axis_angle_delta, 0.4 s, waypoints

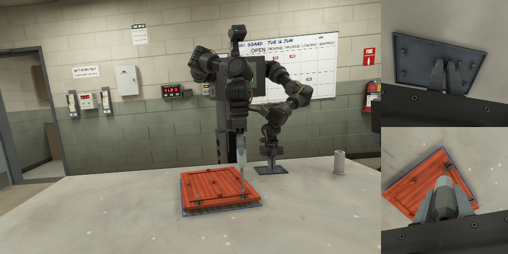R 659 -289 224, 0 0 -100, 89 -46 0, 34. L 433 -3 15, 0 0 -100, 25 97 0, 7. Base. Camera 1255 -586 428, -97 18 -16, 20 98 -9

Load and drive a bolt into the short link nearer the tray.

right position: 0.0 0.0 0.2; rotation: -0.36 -0.87 0.32 0.2; gripper: 2.4
left position: -0.1 0.1 0.0; rotation: -0.32 -0.84 0.43 0.1; gripper: 0.4
base: 0.0 0.0 0.0
